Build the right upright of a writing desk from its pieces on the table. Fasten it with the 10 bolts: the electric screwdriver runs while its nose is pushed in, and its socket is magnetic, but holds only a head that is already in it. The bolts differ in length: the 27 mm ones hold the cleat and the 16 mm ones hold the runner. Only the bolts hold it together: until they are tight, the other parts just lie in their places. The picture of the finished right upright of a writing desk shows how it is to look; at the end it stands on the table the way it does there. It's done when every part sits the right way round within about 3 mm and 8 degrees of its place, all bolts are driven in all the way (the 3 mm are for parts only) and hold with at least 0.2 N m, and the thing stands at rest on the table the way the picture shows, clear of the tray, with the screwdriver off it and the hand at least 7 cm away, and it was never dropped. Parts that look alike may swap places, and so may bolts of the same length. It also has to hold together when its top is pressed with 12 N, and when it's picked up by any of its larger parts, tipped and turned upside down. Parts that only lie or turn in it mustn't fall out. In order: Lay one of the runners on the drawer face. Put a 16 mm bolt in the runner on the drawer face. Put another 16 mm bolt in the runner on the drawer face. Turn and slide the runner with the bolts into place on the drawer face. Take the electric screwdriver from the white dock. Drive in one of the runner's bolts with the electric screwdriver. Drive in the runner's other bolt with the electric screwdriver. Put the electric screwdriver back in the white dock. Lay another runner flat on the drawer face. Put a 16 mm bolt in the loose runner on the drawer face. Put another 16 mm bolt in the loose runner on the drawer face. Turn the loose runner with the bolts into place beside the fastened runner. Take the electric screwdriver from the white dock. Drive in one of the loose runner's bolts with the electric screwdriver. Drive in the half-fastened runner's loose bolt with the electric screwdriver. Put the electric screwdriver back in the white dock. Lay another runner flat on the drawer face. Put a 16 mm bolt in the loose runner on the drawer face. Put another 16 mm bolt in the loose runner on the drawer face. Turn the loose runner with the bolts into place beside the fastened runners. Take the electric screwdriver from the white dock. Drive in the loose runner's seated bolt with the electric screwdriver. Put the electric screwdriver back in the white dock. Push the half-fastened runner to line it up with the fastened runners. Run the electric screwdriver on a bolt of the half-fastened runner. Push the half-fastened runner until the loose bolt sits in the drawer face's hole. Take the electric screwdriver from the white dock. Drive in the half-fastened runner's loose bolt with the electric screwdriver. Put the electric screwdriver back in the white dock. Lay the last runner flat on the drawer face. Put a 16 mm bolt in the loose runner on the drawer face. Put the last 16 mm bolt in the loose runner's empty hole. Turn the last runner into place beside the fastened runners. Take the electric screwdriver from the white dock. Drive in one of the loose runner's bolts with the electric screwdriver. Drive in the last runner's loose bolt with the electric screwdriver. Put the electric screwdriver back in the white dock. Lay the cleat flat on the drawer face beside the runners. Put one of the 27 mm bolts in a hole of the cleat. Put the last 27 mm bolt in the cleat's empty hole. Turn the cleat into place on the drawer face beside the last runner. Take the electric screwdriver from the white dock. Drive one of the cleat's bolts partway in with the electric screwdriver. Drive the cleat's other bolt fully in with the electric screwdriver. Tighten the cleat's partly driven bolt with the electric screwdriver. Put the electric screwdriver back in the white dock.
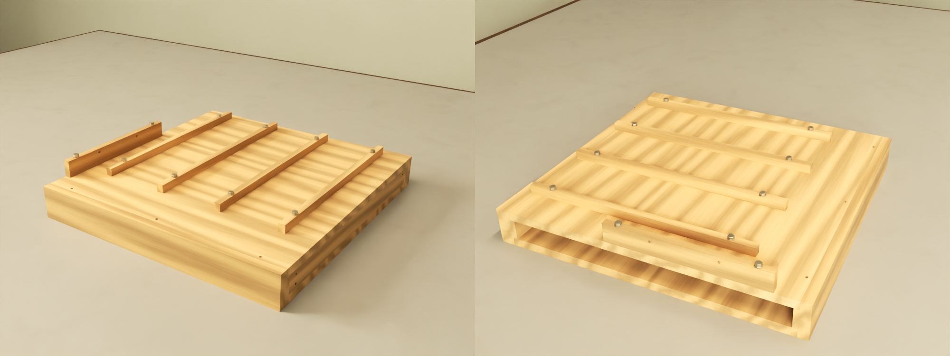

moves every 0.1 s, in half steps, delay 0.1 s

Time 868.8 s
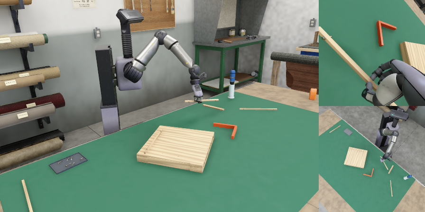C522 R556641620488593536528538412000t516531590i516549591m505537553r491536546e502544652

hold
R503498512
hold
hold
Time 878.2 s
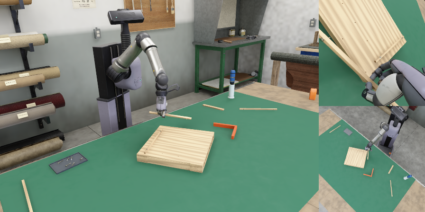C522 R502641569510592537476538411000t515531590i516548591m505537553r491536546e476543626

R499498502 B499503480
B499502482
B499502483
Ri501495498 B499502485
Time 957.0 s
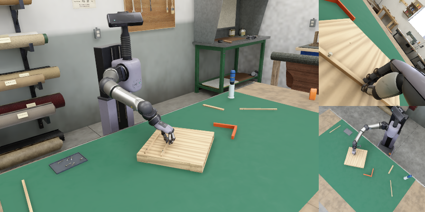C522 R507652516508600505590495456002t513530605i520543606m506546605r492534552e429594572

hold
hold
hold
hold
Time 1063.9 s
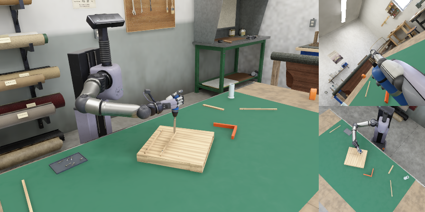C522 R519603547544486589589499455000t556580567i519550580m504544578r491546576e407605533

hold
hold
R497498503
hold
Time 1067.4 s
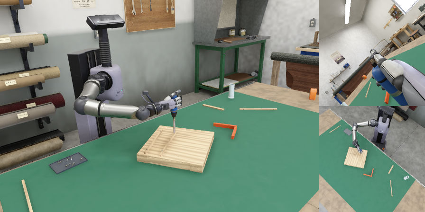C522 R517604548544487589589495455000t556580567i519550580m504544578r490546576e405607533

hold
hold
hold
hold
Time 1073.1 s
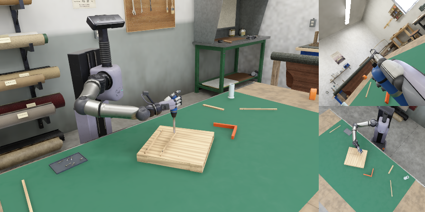C522 R517605548543486589589495456000t557579566i519547579m504541576r490543575e405607533

R500506500i499497495m500498494r500498496
R500508500
Rm500498494r500498496
Ri501497495m500498494r500498496
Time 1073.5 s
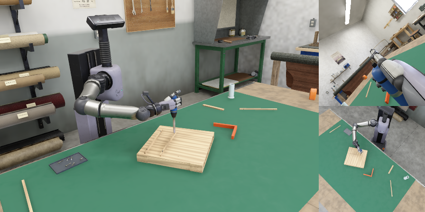C522 R517605549543486589589495456000t557579566i518547579m504540576r490542575e405607533

hold
Rm500498494r500498496
Ri501497495
Rm500498494r500498496
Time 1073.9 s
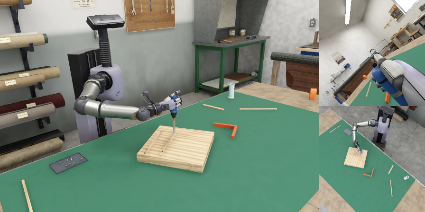C522 R517605549543486589589495456000t557579566i518546579m504540576r490542575e405607533

hold
Ri501497495r500498496
Rm500498494
R501506499r500498496
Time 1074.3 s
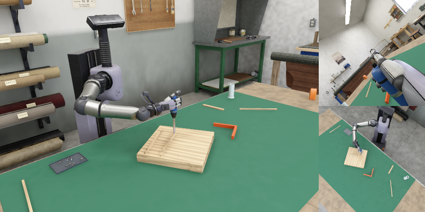C522 R517605549543486589589495456000t557579566i518546579m504539576r490541575e405607533

hold
Ri500497495
R499506499r500498496
R499506499
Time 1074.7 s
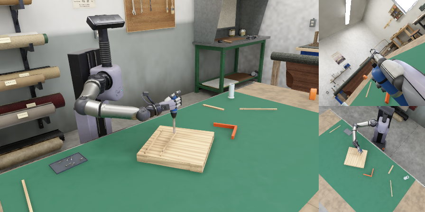C522 R518605548543486589590495456000t557579566i519545579m504539576r490541574e405607533

Ri499497495m500498493
hold
hold
Rr500498495
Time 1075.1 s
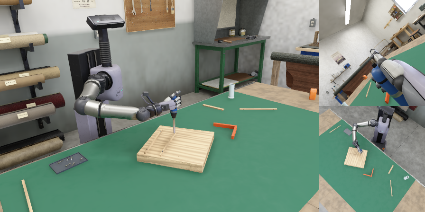C522 R517605548543486589590495456000t557579566i519545579m504538576r490540574e405607533

hold
R500506500
R500508500i500497495
hold
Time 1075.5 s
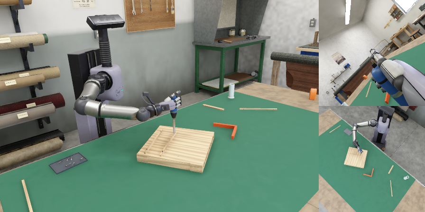C522 R517606548543486589590495456000t557579566i519545579m504538575r490540574e405607533

hold
hold
hold
Rm500498493
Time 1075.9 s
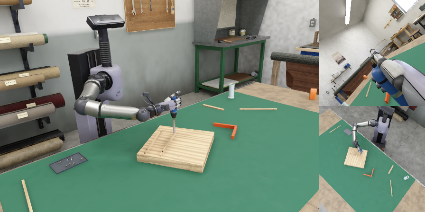C522 R517606549543486589590495456000t557579566i518544579m504538575r490540574e405607533

hold
hold
Ri500497494r500498495
R500506497
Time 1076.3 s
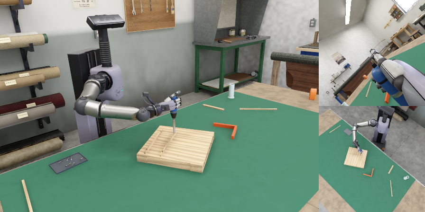C522 R517606549543486589590495456000t557579566i518544579m504538575r490540574e405607533

R500508497
R500508497i500497494m500499493r500498495
Rm500499492
Rm500498492
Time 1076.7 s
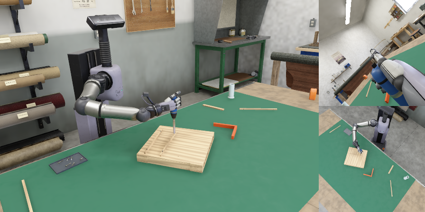C522 R517606549543485589590495456000t557579566i518543579m504536575r490538574e406608533

hold
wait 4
R500500497
R500490497
R500478497e497476500
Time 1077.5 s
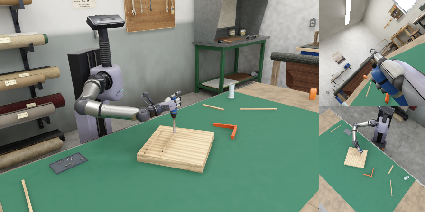C522 R518606549543485589590495456000t558579566i518542579m504536575r490538574e405607533

R499474499
Rr500498495
Rr500498495
Rr500498495
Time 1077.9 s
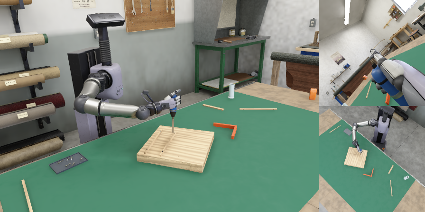C522 R517603548544486589589496455000t557580566i518542578m504535574r490537573e405605533

Ri500497494
Rm500499492r500498495
hold
Ri500497493r500499494
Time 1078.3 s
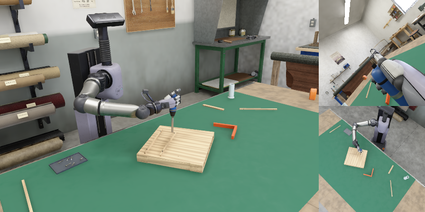C522 R518603548544486589589496455000t557580566i518541578m504534574r491535572e405604533

Rr500499495
Ri500498494m500499493
hold
Ri500498495m500500494r500499496
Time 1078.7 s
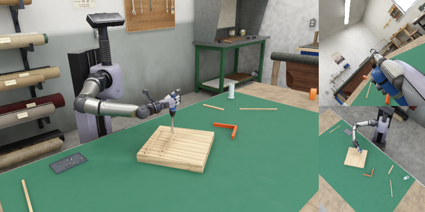C522 R518603548544486589589496455000t557580566i518541578m504534573r491535572e405604533

Rm500500494
hold
hold
hold
hold
hold
hold
hold
hold
hold
Ri500499495
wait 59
R497494494
R489486477
R480482447499500499500
R470482413500500497500
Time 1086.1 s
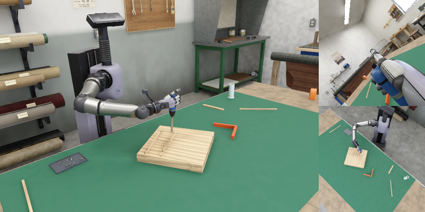C522 R517602546544486589589496455000t557580566i518541578m504534574r491535572e405604533

R461484389502500496500
R457486376504500496500
R454488373504500496500
R452490374503500494500
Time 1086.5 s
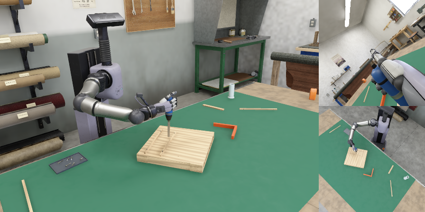C522 R511600528543483589589494455000t557580566i518541578m504534574r491535572e405603533

R455492383
R460492400502500496500
R470492424
R477494447501500499500
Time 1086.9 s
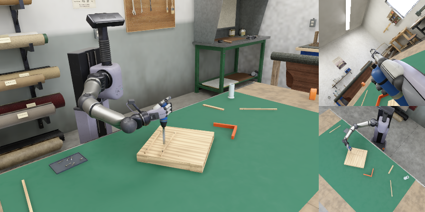C522 R505599510543481588589493455000t557580566i518541578m504534574r491535572e410603533

R484496468
R491496484
hold
R497496500
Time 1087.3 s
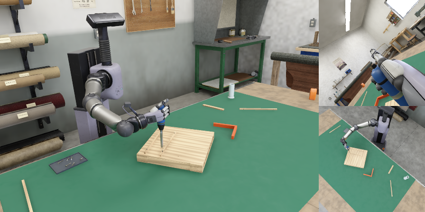C522 R502599504543480588589493455000t557580566i518541578m504534574r491535572e416604533

hold
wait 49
R506500503500500503500
R514504503500500508500
R525508504500500514500
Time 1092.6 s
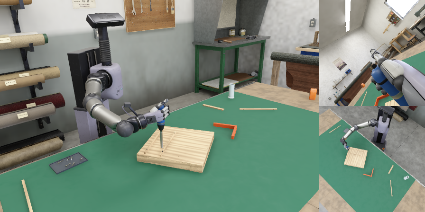C522 R502599504543480588589493455000t557580566i518541578m504534574r491535572e416604534

R530512502500500517500
R525512504500500514500
R517514503
R508510503
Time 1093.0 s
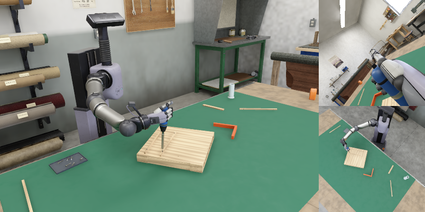C522 R506601504544483588589500455000t557580566i518541578m504534574r491535572e421604534

hold
R500500503499500501500
hold
R498496504
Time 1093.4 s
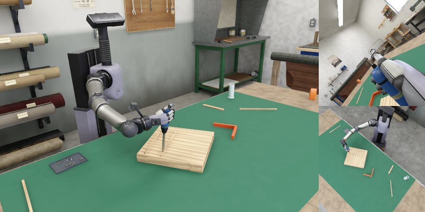C522 R508603504544483588589502455000t557580566i518541578m504534574r491535572e422604535

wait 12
R497496503
R496494501
R494494500
R494494500
hold
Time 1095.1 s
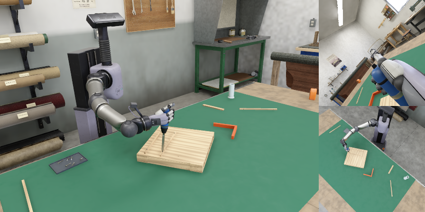C522 R507603503544484588589502455000t557580566i518541578m504534574r491535572e422604535

hold
hold
hold
hold
hold
hold
hold
hold
hold
hold
hold
hold
hold
hold
hold
hold
hold
R498498504
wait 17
R498498504
hold
hold
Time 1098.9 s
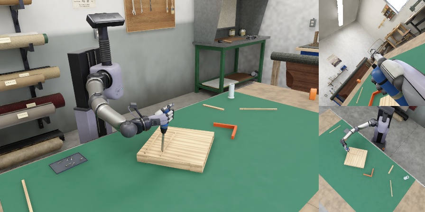C522 R507603503544484588589502455000t557580566i518541578m504534574r491535572e422604535

hold
hold
hold
hold
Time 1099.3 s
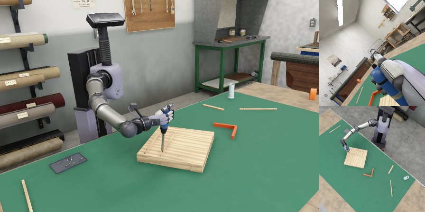C522 R507603503544484588589502455000t557580566i518541578m504534574r491535572e422604535

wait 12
R500498503
hold
hold
R498498504
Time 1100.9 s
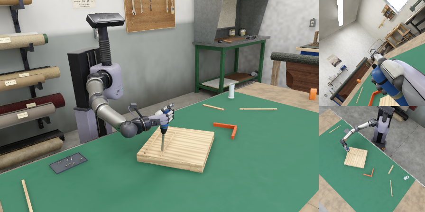C522 R507603503544484588589502455000t557580566i518541578m504534574r491535572e423604535

hold
hold
hold
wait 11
Re501510501
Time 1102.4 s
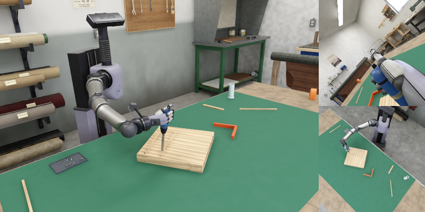C522 R507603503544484588589502455000t557580566i518541578m504534574r491535572e423604535

R500500503
hold
hold
hold
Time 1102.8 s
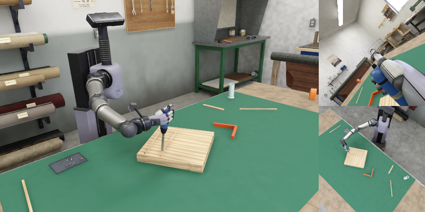C522 R507603503544484588589502455000t557580566i518541578m504534574r491535572e423605535

R499500501
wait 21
R494500503500500497500
R487500504500500494500
R480500505499500490500
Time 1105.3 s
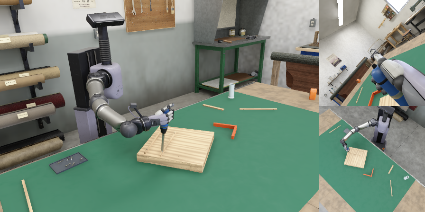C522 R507603503544484588589502455000t557580566i518541578m504534574r491535572e423605535

R477498505499500490500
R477498505497500489500
R479498504499500490500
R484500504500500492500
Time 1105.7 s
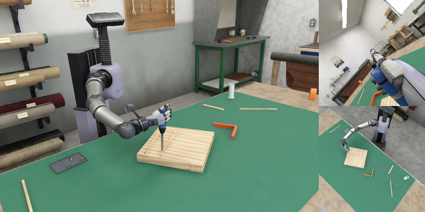C522 R504603504543482588590496456000t557579566i518541578m504534574r491535572e419606534

R490500504500500494500
hold
hold
hold
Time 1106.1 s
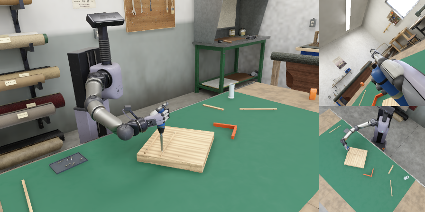C522 R502603504542481589589492456000t557579566i518541578m504534574r491535572e417607534

hold
hold
hold
R499504501
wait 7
R500502500
